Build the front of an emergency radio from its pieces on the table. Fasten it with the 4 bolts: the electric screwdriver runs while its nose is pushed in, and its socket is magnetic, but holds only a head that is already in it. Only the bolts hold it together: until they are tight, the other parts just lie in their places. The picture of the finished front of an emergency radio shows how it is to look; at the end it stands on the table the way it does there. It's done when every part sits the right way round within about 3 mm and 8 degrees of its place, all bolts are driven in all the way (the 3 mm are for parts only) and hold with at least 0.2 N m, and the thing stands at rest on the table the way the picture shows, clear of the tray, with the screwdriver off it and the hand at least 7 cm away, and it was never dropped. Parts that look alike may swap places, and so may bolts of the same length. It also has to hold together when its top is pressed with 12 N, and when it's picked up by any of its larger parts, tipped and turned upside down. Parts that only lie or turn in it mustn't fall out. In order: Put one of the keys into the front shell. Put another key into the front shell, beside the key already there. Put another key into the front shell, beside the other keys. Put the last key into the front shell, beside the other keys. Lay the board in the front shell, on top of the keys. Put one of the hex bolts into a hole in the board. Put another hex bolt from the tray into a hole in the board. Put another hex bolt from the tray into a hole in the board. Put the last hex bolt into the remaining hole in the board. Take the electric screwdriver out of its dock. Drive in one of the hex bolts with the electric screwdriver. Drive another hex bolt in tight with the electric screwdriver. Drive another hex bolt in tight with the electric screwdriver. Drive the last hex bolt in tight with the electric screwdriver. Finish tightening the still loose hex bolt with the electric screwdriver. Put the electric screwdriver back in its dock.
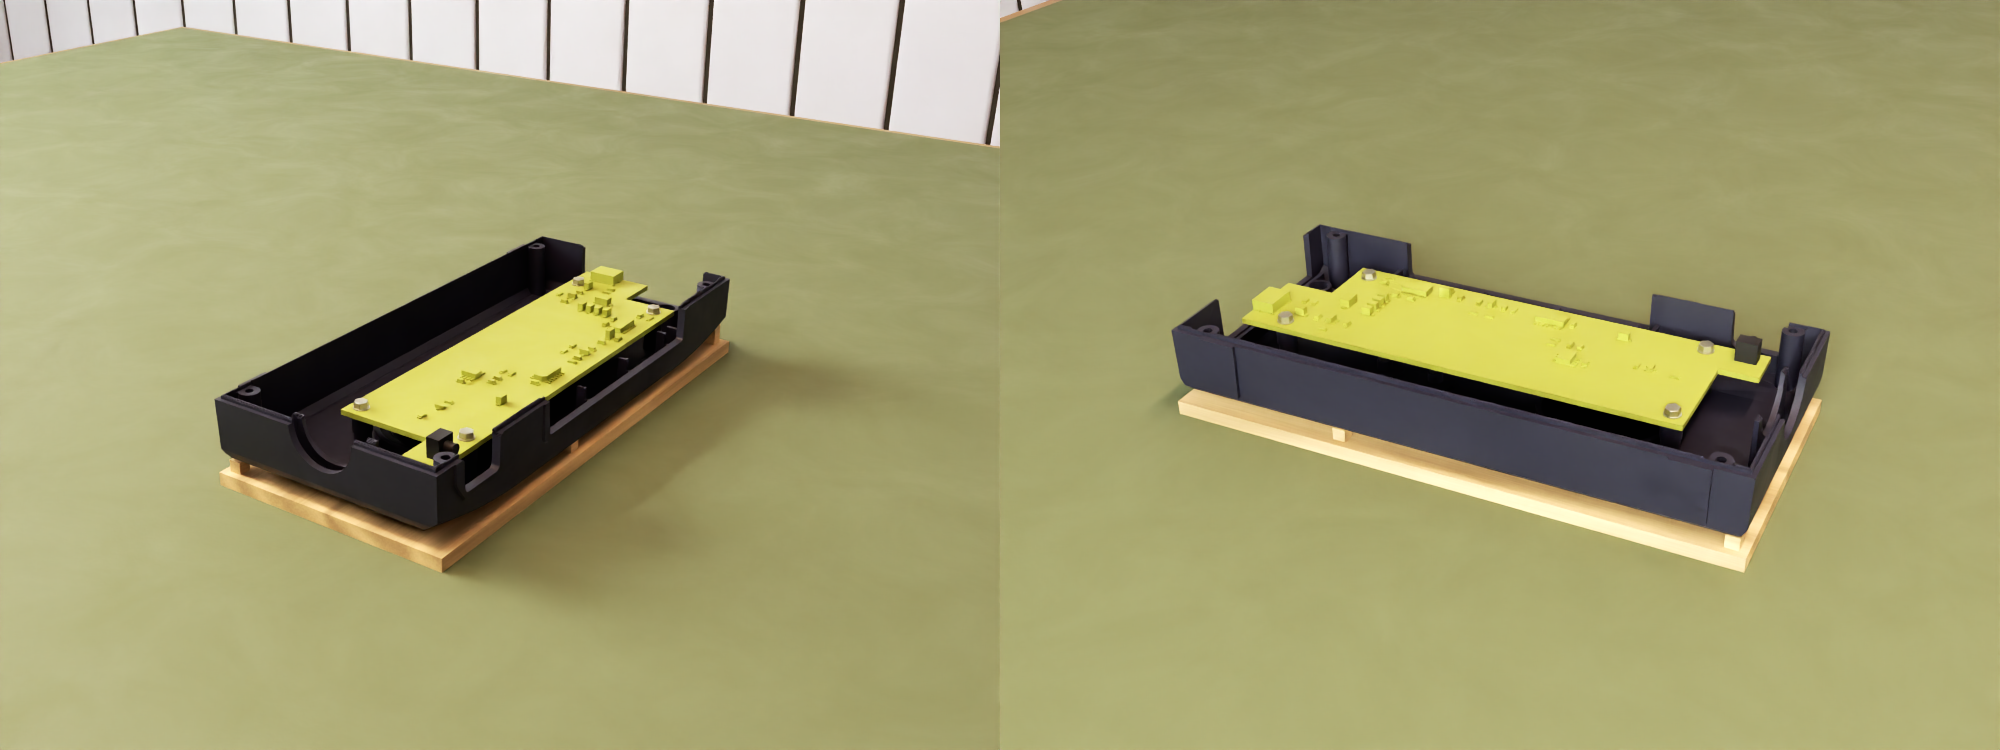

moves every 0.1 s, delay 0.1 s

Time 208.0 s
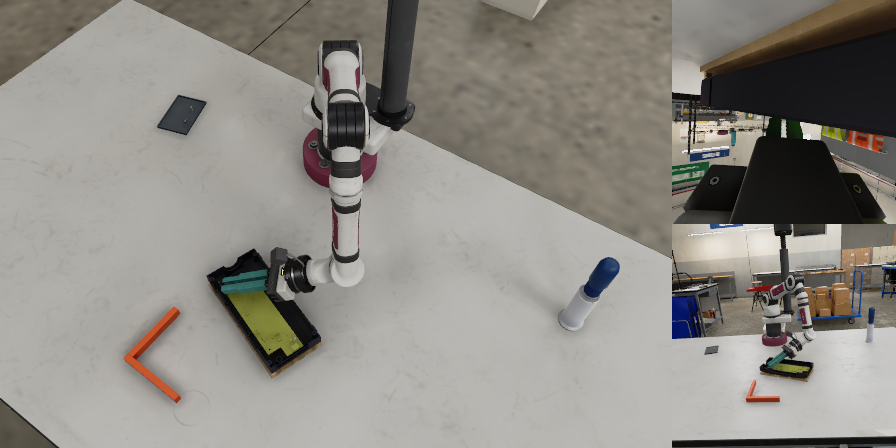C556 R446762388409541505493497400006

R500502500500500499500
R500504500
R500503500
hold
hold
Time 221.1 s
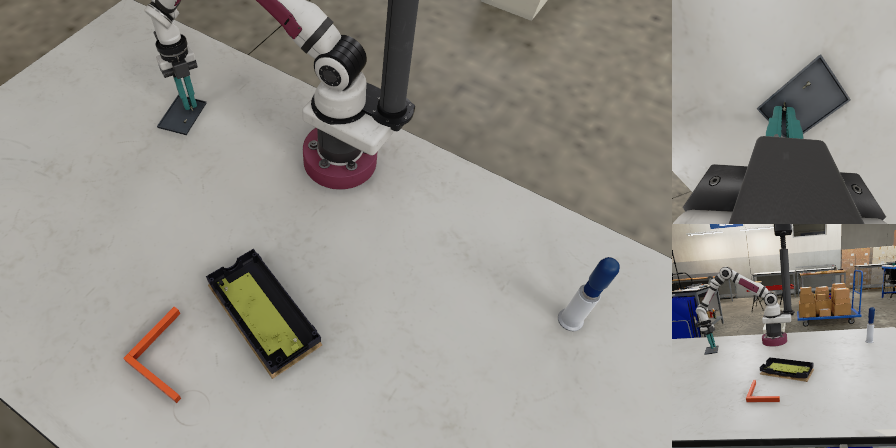C556 R407767517507599485410500456006

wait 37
R501495500
R502489498500499499500
R505486491503495497500
R509487481506491495500
R515490468510486493500
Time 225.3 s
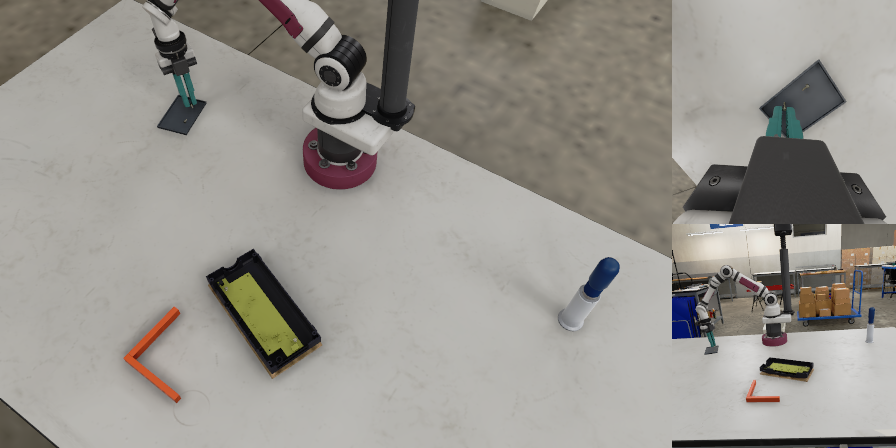C556 R409763514510599489413504452006

R519492458512483491500
R520494455514481491500
R519494455516481492500
R520494455517483495500
R521495455517484499500
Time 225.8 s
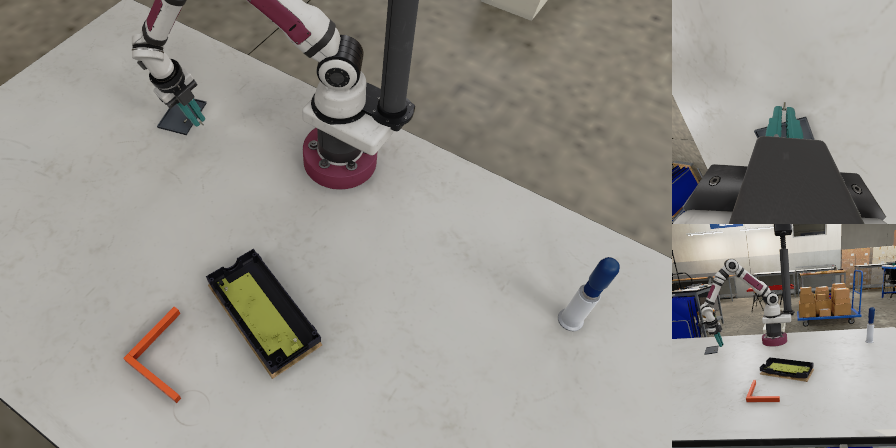C556 R418760495522596517432528432006

R520495454517484503500
R519495452516485506500
R518495453514487509500
R518495453513487511500
R516496453511487513500
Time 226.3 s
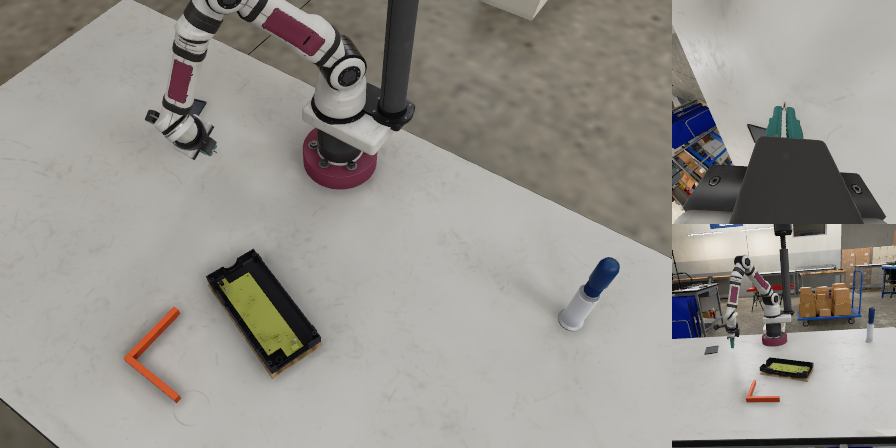C556 R430757468501584554450547427006

R515497452508488515500
R515498450506489516500
R515497449504489516500
R515497449502489516500
R516497450500490515500
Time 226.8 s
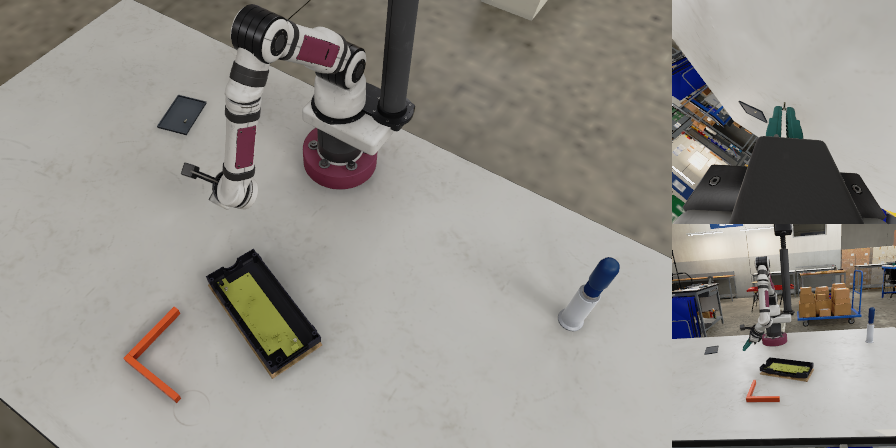C556 R439756442464570561453543423006

R517498449499490515500
R517498448497490515500
R518498447496491514500
R518498446495491513500
R517499447494491512500
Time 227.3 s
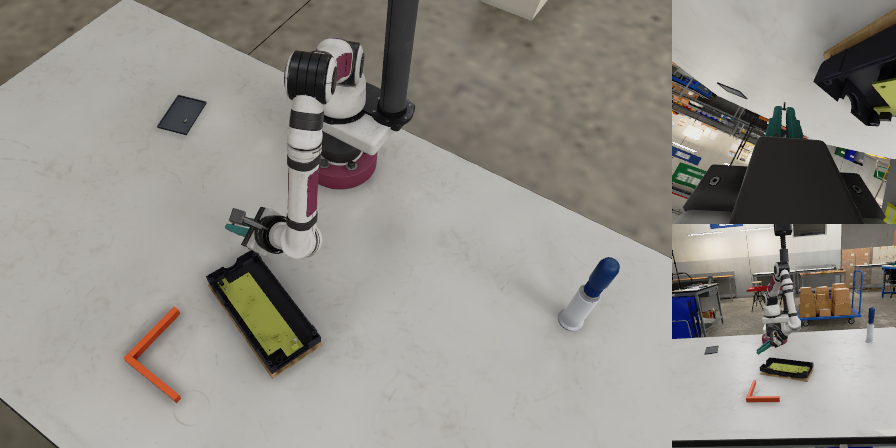C556 R448755417438559551458529414006

R517500448494492511500
R518500448494493510500
R518500447494493509500
R518502447494493508500
R519503448494493507500
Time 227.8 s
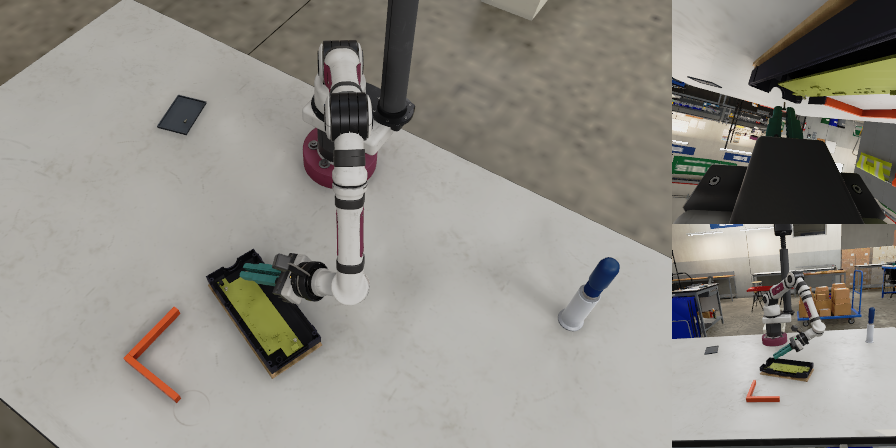C556 R457755390421549536466513407006

R518504448494494506500
R517504449494495505500
R515504456495495504500
R512504466497495503500
R508507479498497502500
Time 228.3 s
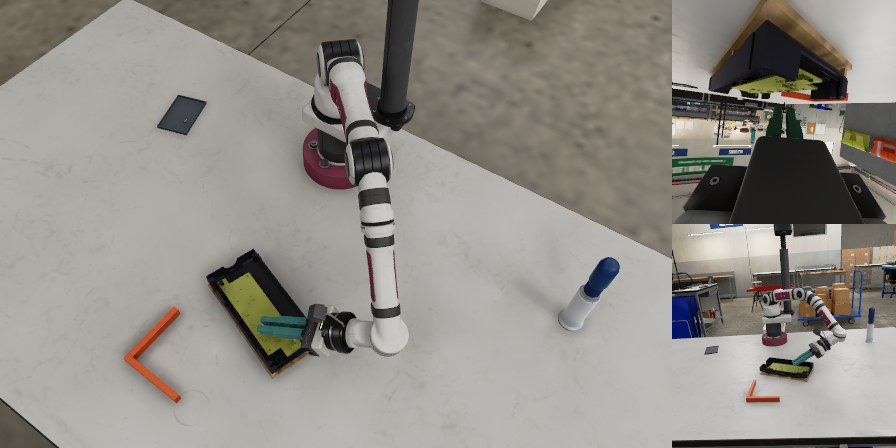C556 R467757363413543524473501404006

R504510489
R501508496
hold
R500501500
hold
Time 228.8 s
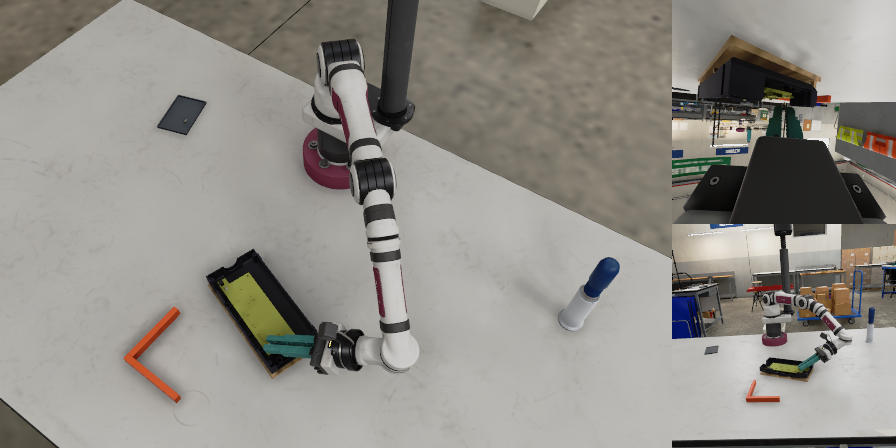C556 R469760357412542521476498403006

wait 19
R500501499
R499502498501500500500
R499503499502500499500
hold
hold
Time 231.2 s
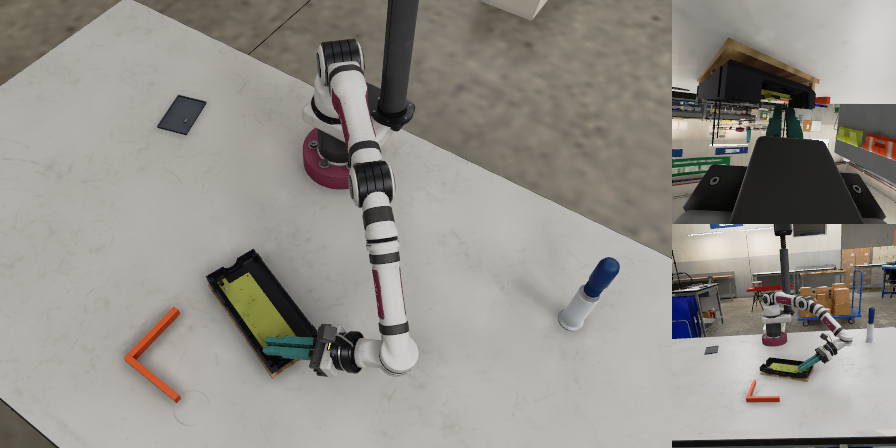C556 R469761357412542522476500403006

hold
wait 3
R500500500499501501500
R500500500498501501500
hold
hold
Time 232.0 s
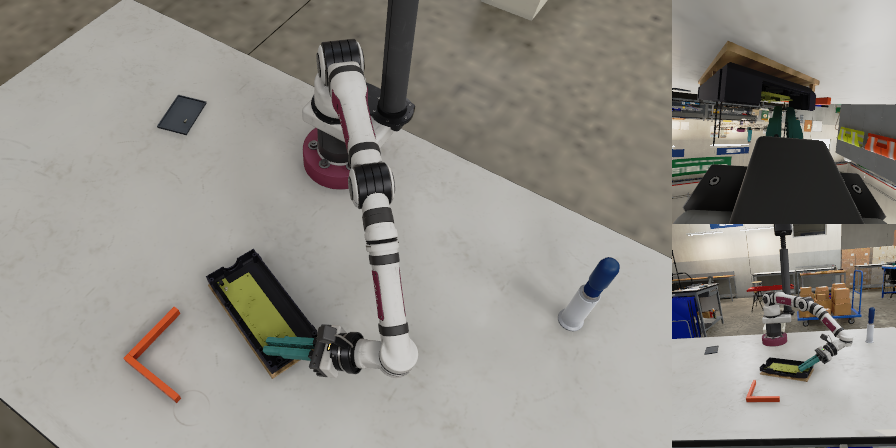C556 R469761357412542522475499403006

hold
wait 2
R500501500499500500500
R500503500498500501500
R500503500
hold
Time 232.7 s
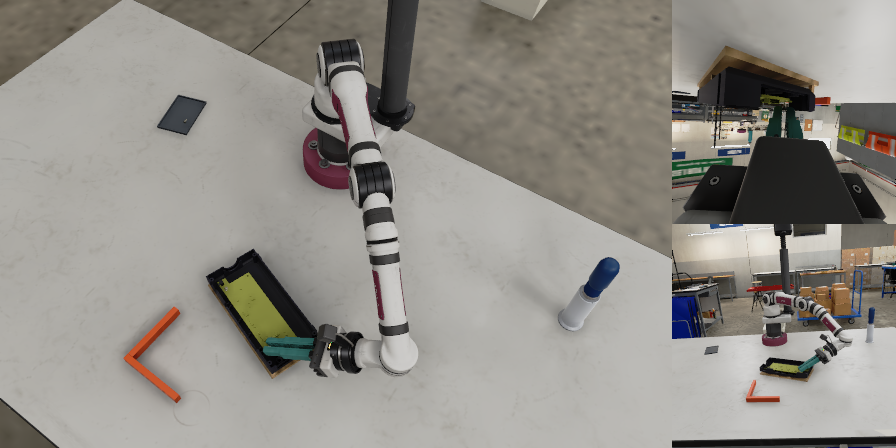C556 R469762357412542522475497403006

hold
hold
hold
hold
R500502500501500500500
R500504500
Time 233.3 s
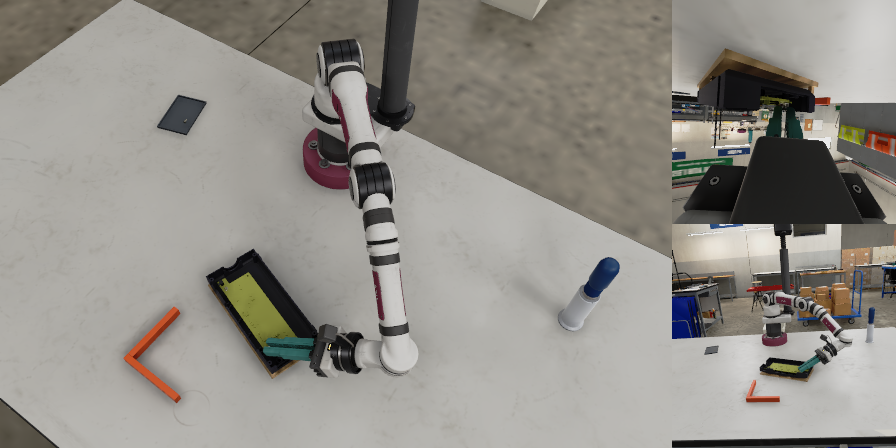C556 R469762357412542522475497403006

R500504500501499500500
hold
hold
hold
hold
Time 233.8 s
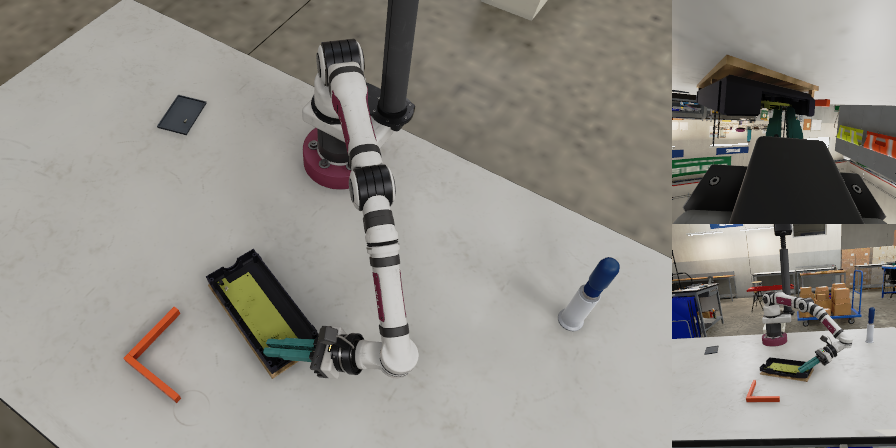C556 R469763357411541521476498403006

hold
hold
R500500500500500500514
R500500500500500500505
hold
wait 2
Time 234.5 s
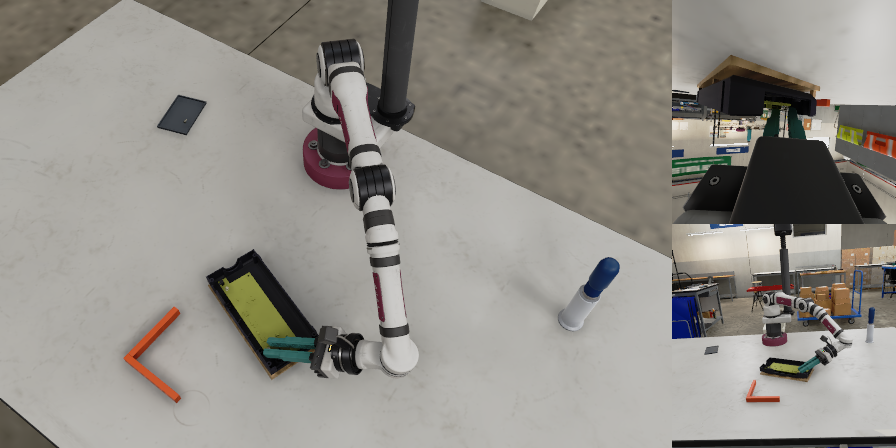C556 R469763357411541521476498403011

hold
hold
hold
hold
hold
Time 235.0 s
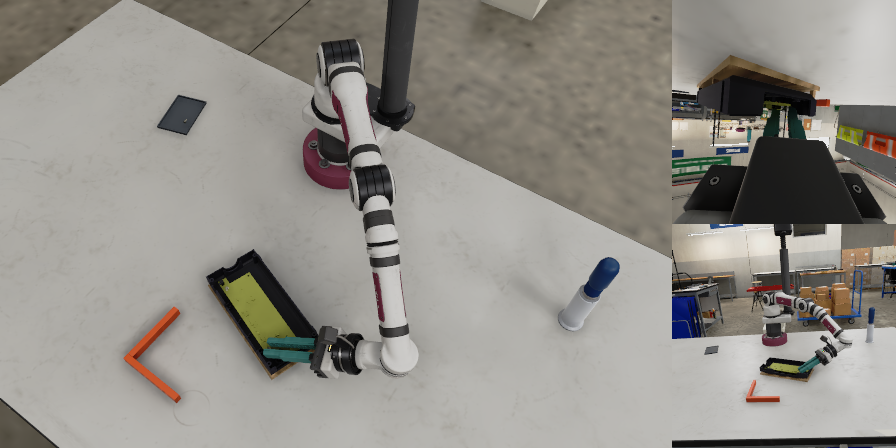C556 R469763357411541521476498403011

hold
hold
hold
hold
hold
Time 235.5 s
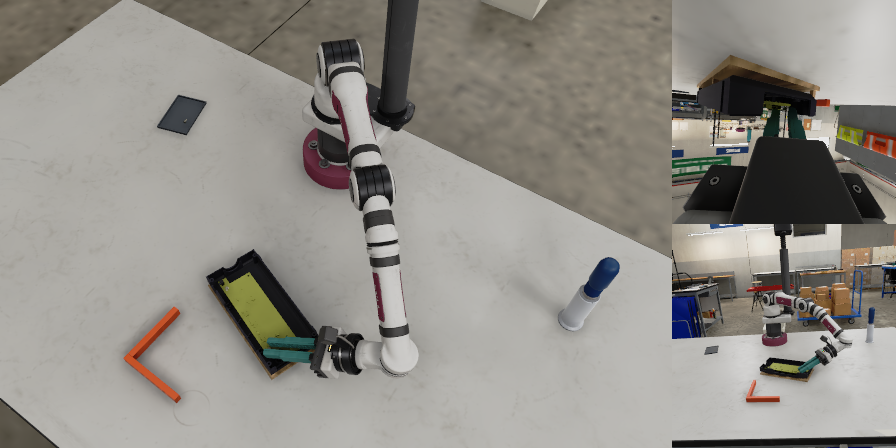C556 R469763357411541521476498403011

hold
hold
hold
hold
hold
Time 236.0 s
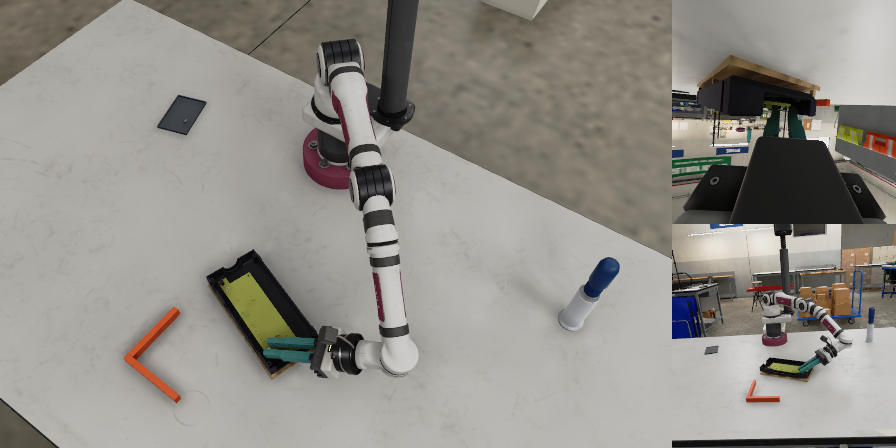C556 R469763357411541521476498403011

hold
hold
hold
hold
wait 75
R501499499
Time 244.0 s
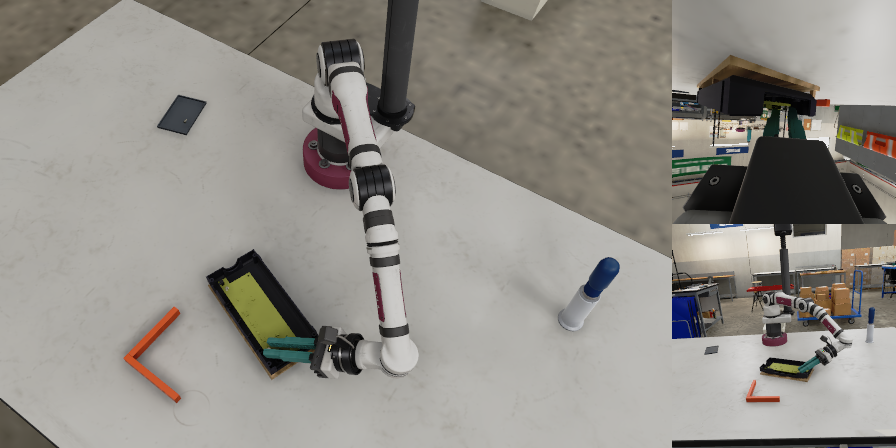C556 R469763357411541521476498403011

R503496499
R505491500500501499514
R504487503499502499500
R501486510498505498500
R495491521497509495500
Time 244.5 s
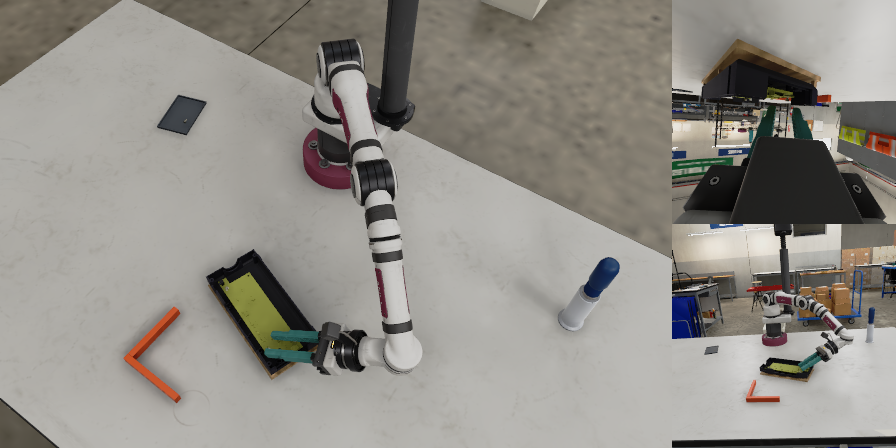C556 R470758359413543524472497404025

R490496532495514493500
R487497540494519492500
R486497545493522491500
R485498547492523492500
R485498547492524493500
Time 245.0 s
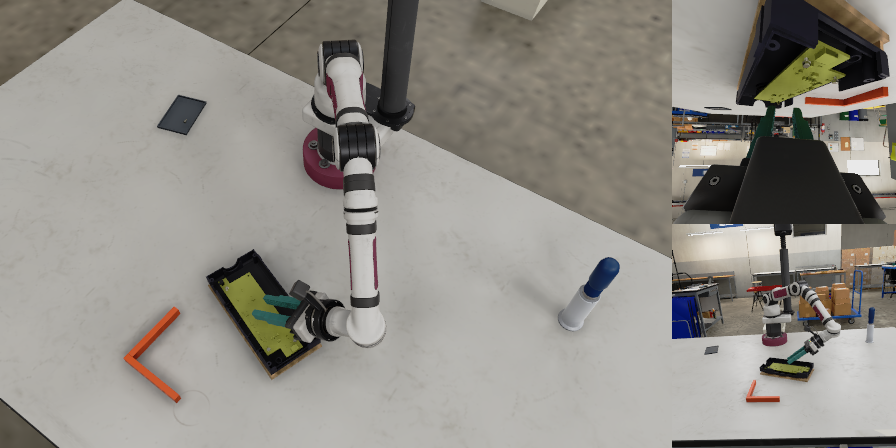C556 R464756376429557541446492416025

R486498546492525493500
R485499545491525494500
R484500545490525495500
R483500545490526496500
R483499546490527497500
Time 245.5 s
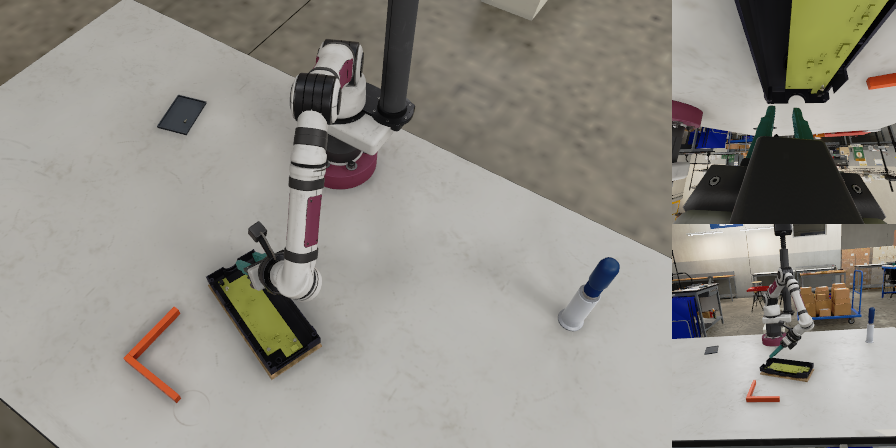C556 R455755399458572555414488450025

R483500546489527498500
R483502546489527499500
R482503545489528500500
R482502544489528501500
R482502543489528502500
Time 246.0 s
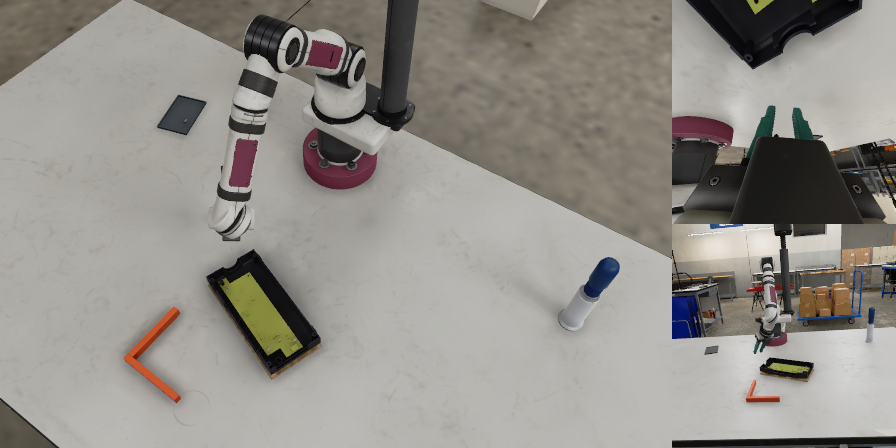C556 R444755423488585551401485501025

R482502543490528503500
R481502545490529503500
R480502546490529504500
R479502547491529505500
R478502547492530506500
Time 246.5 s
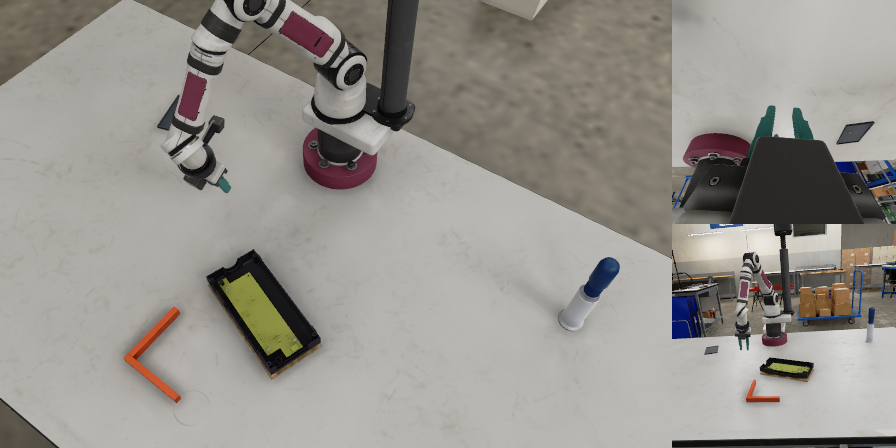C556 R432755448507594534417487554025

R478503546493530506500
R478503546494530507500
R476503546494529507500
R475503546495528507500
R475504547496528507500
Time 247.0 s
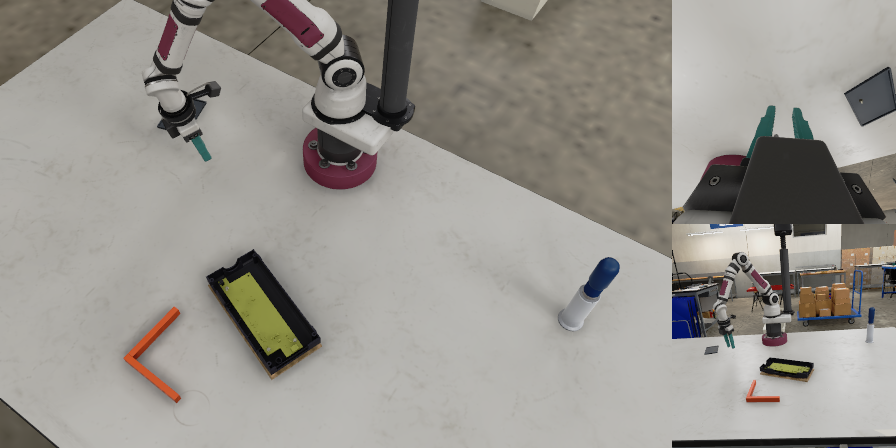C556 R419757473510598514459491591025

R474504547497527507500
R474504547497527507500
R475504546498527507500
R478504542498525507500
R482506535498520506500
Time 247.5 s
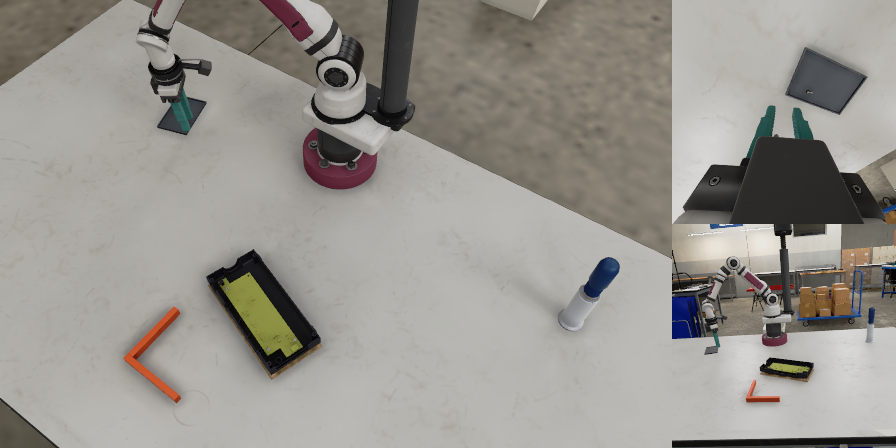C556 R406758499503600503509497600025

R488508525499514504500
R494511514500507502500
R498511506501503501500
hold
R499501500
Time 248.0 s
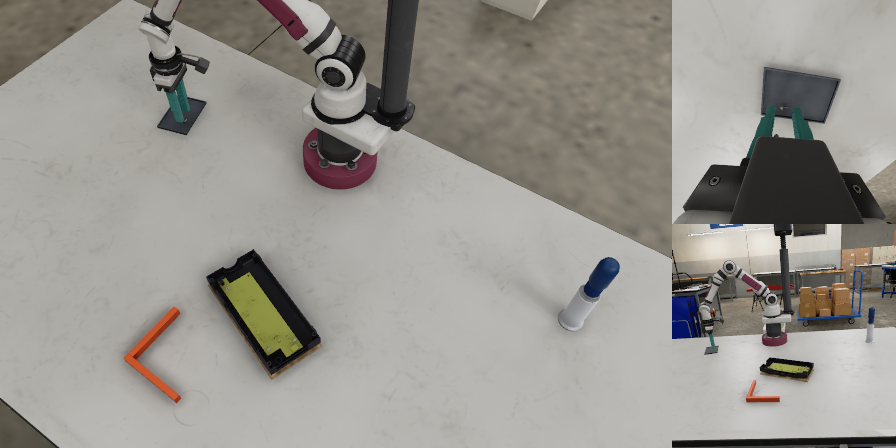C556 R402763508499600500527500596025

R499500500
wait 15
R500500500500500500493
R500502500
R500504500
R499505500
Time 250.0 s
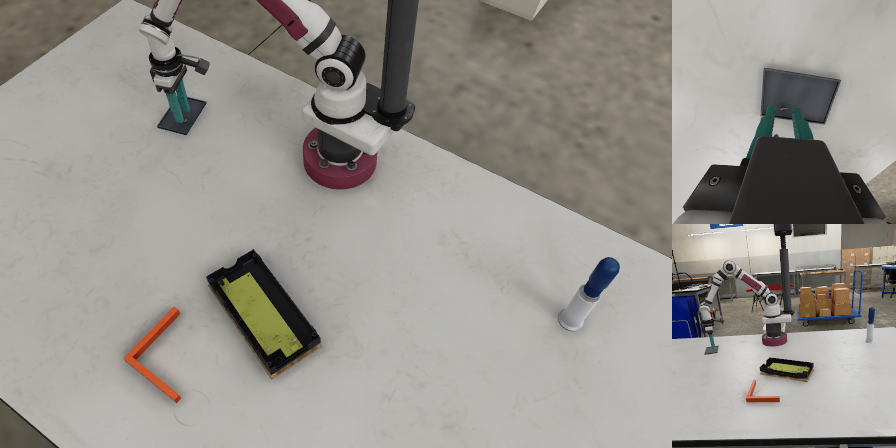C556 R402763508499600501527499596025

R499505501
R500505501
R500505500
R500505500
R500504500
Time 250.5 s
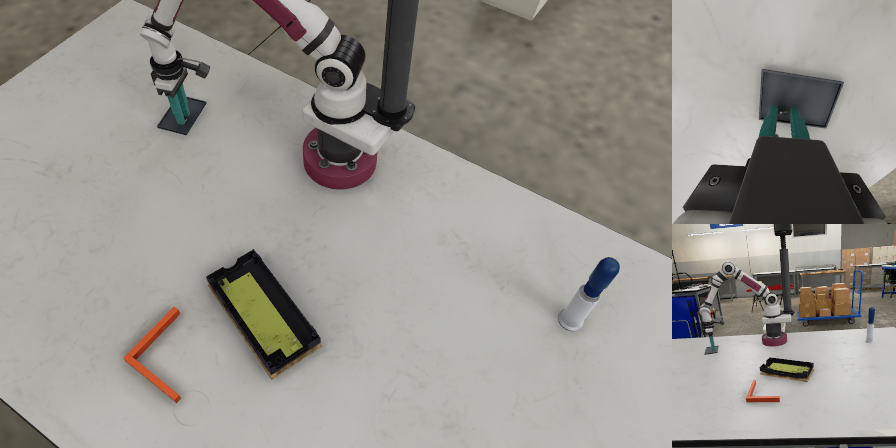C556 R402766509499600501527499596018

R500503500
R500503500
R500503500
R500502499
R500502499
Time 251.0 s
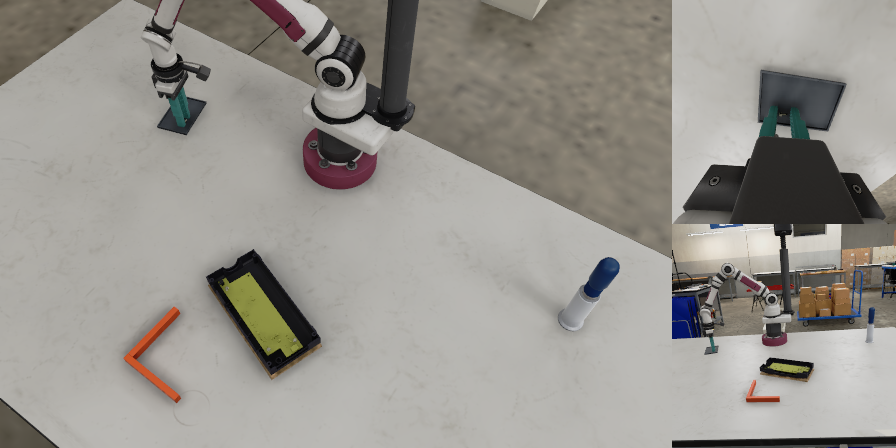C556 R402768509499600501527499596018

R500503500
R500504500
R500500500
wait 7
R501501500500500500482
hold
hold
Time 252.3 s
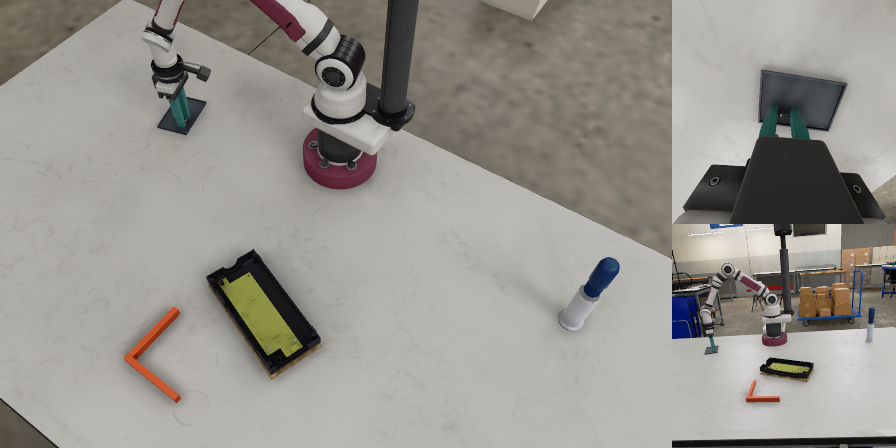C556 R402768508499600501527499596012

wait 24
R500500500
R499495500
R499491499
R498491497500499500500
R496493492500497500500
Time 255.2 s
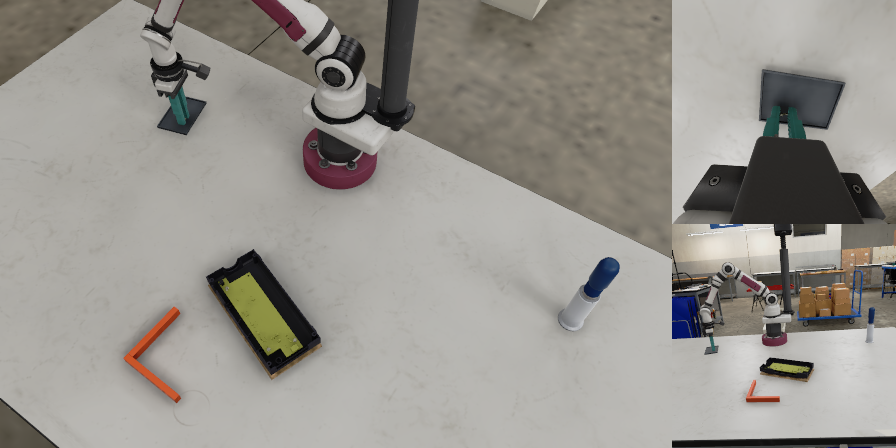C556 R401766508499600501527499596011

R493496484500493500500
R490499475499490500500
R486501469499488500500
R485502468500487500500
R488502474500490500500
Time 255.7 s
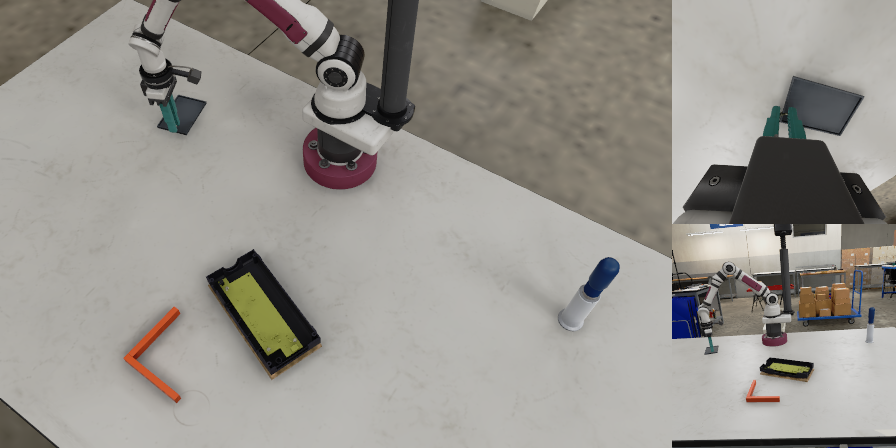C556 R397764498499600501513499599011

R493503483499493501500
R497507491499496501500
R499510496
R499508499
R499506500
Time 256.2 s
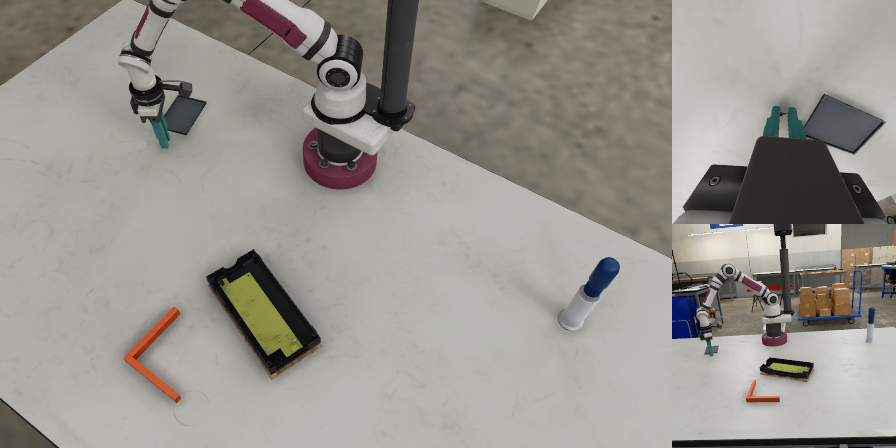C556 R393767489499600501502499600011

hold
hold
hold
R500500500500500500515
R500500500500500500508
hold
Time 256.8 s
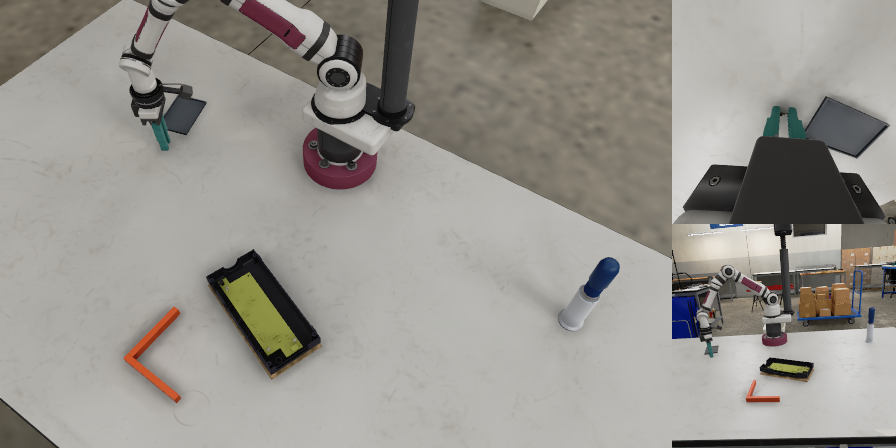C556 R393769489498600501502499600012

hold
hold
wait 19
R500496500
R500491500500501500503
R499490500500505500500
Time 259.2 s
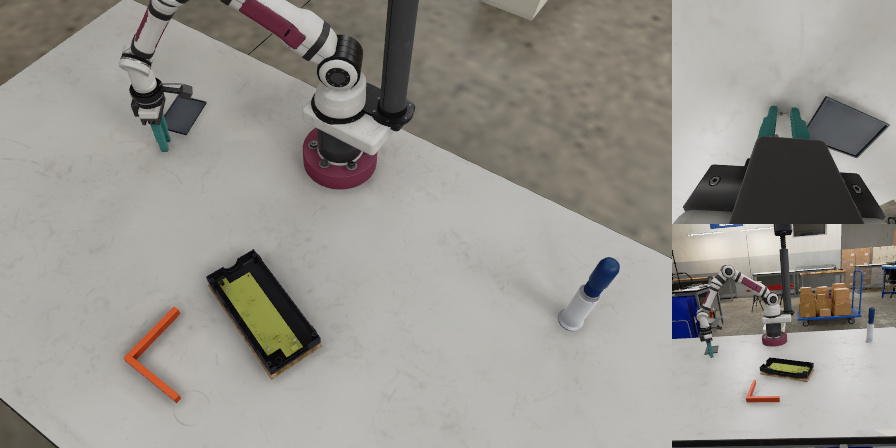C556 R393768489498600501502499600019

R499491499501510500496
R500493499502518500500
R501496499502525500500
R501497498502530501500
R501497497503532501500
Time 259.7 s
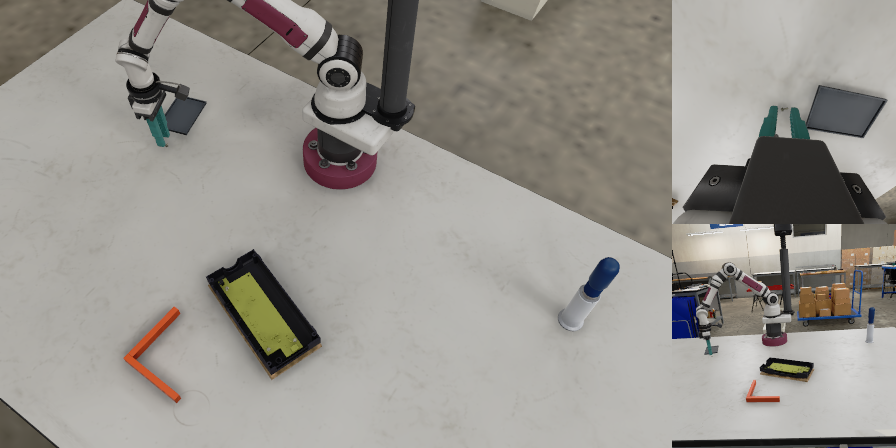C556 R393764489499600503527497596018

R500498498503532501500
R500499499503533502500
R501500498503533503500
R501500498502533503500
R500500499502533503500
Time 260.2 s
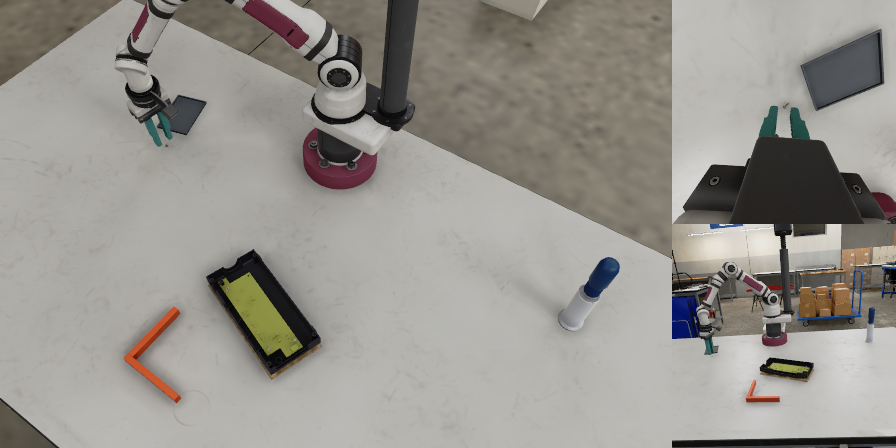C556 R395763489499599510578494563018

R500501499503533503500
R500501499503530503500
R501501499502527503500
R501501499501520503500
R500501499501512502500
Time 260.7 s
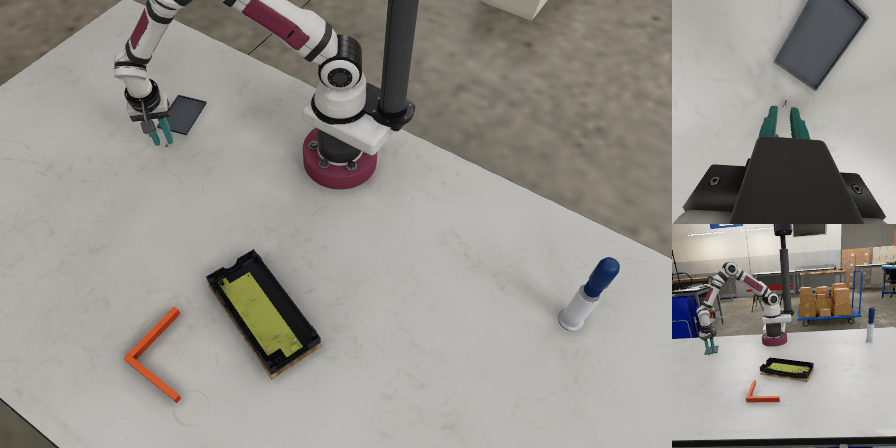C556 R397763489501599515600498506018

R500500500501506501500
hold
R500500500
hold
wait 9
R500501500500500500493
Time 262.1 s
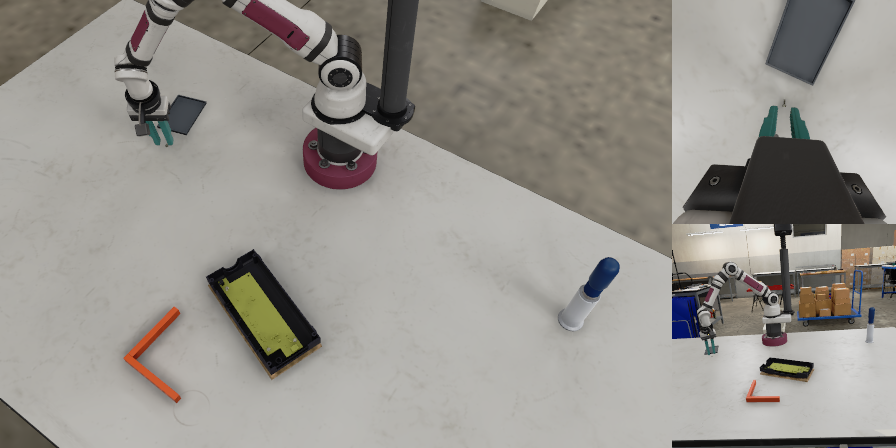C556 R397763489501599516600499498018

R500502500500499500500
R500504500500498500500
R500505500
R500504500
R500504500
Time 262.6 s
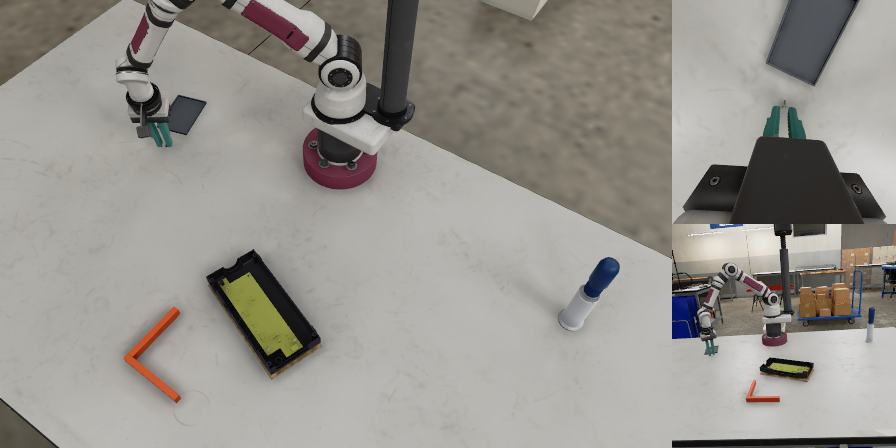C556 R397765489501599516600499500011

R501505500
R501505500
R500504500
R500503500
R500503501
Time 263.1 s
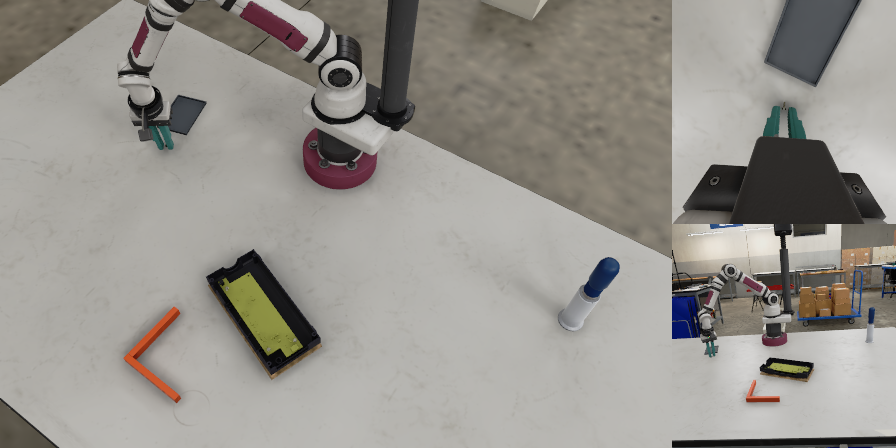C556 R397767489501599516600499500011

R500503501
R500502500
R500502499
R500503499
R500500500
hold
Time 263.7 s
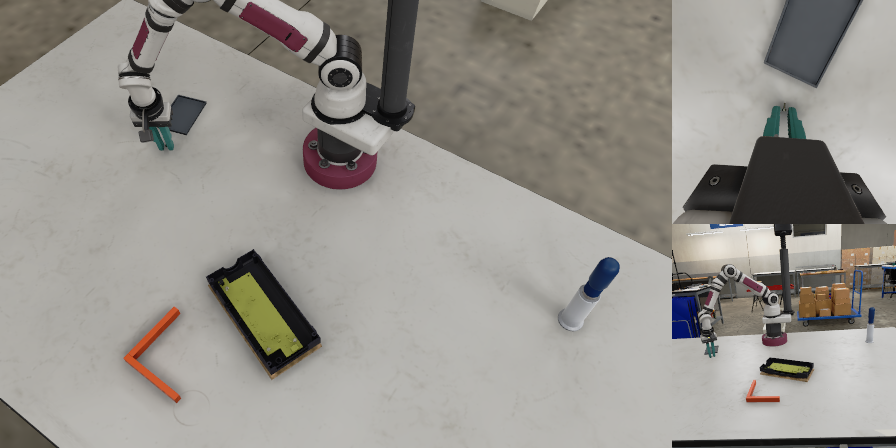C556 R397768489501599516600499500011

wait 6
R500501499
R500502500500500500489
hold
hold
hold
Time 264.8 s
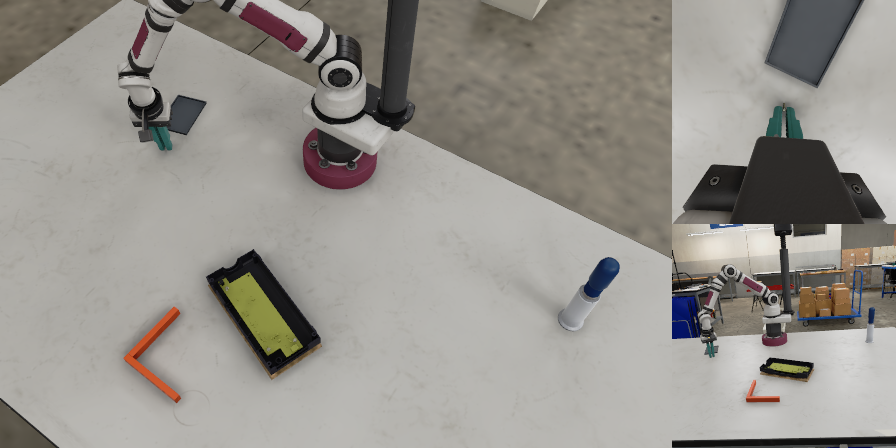C556 R397768489500599516600500500006

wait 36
R501497499
R501492498
R503488494499499499500
R507487488497498497500
R514489478493497495500
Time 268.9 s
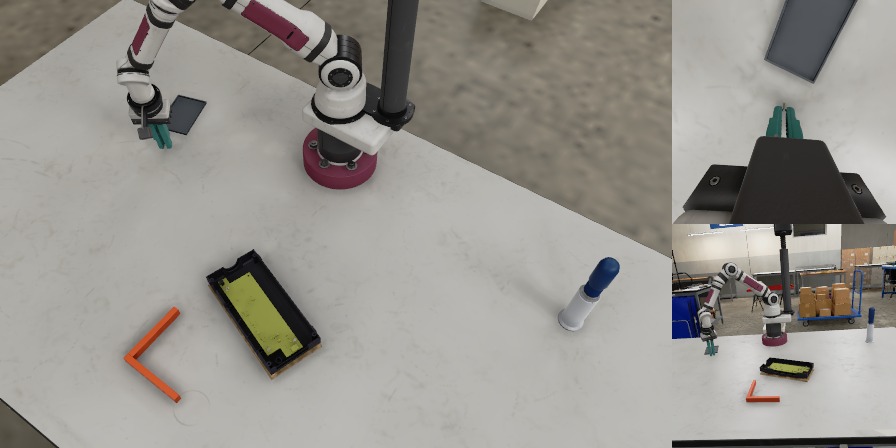C556 R398764487501599515600499501006

R520493467489495493500
R526495458486493491500
R530495451483492490500
R531494449482492490500
R531494448481492490500
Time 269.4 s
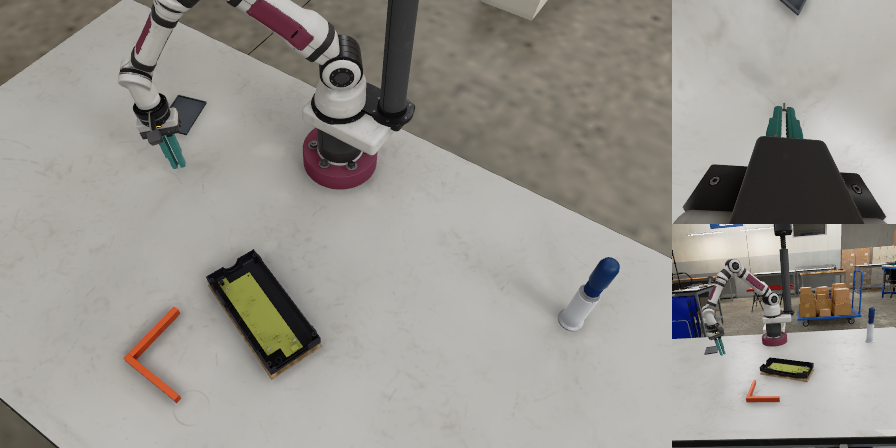C556 R410761467515599494598486514006

R532493449480492490500
R533491450480492491500
R533491450479493492500
R533492450478493492500
R532493449478493492500
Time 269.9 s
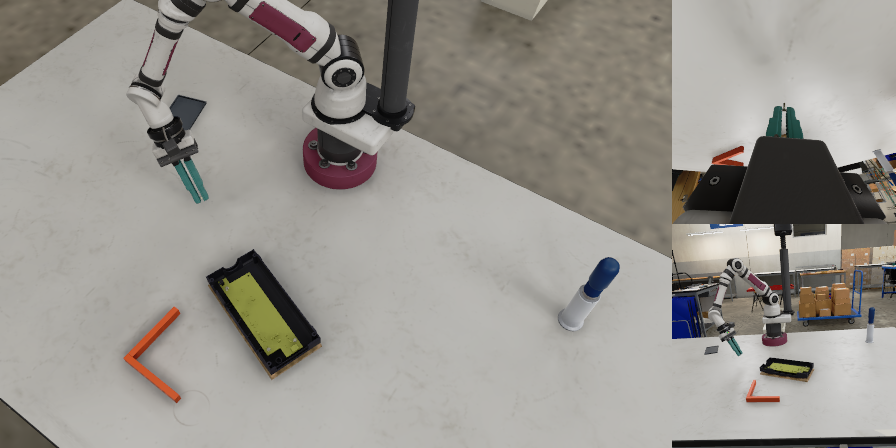C556 R427758441532588465592480534006

R531495449477493492500
R532496450476493493500
R532494450476494494500
R530495452477495494500
R528497455477496495500
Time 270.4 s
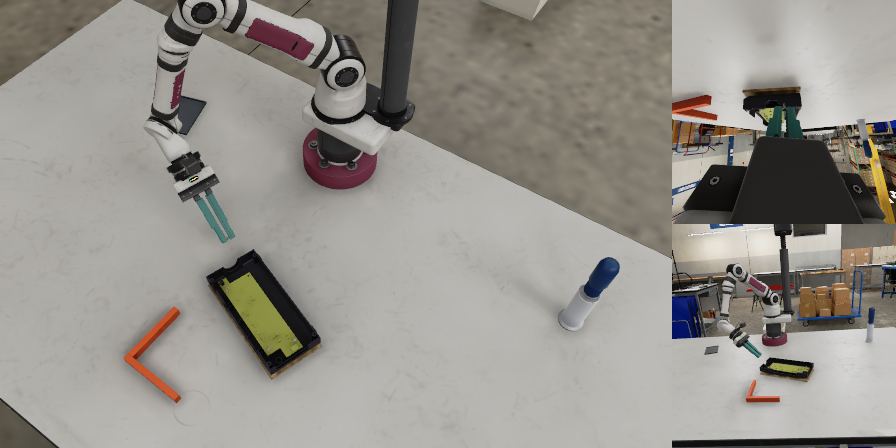C556 R445757411550560438583487554006

R523499463480497496500
R517500473485498497500
R510503483490499498500
R504508492495500499500
R501508497
